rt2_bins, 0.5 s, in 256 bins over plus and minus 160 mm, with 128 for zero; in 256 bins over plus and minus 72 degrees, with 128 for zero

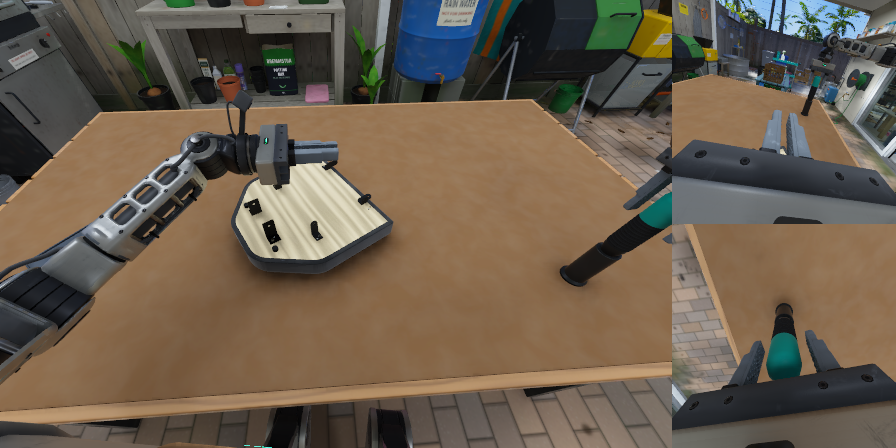R 415 -469 184, 0 1 -100, 97 24 0, 58. L 504 41 221, 18 -98 -3, -98 -18 0, 9. Base. Head 4 50. Camera 117 5 486, 64 4 -77, 7 -100 0

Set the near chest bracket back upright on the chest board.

0 129 128 156 128 128 128 121 136 108 111 173 149 137 227 128 128 128 128 128
